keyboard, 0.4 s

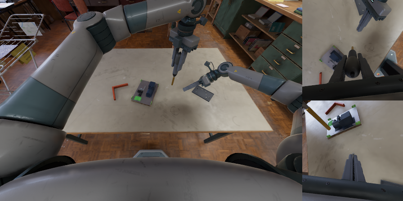R 247 573 474, -71 71 2, 49 48 73, 2. L 139 361 463, 0 100 1, 59 0 -81, 34. Base. Head -1 56. Camera 652, 0 84 55, 100 0 0

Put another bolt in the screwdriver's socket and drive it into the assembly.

R> a27 r4 s4 i12 q8 j7 x2 L> d9 e1 x10
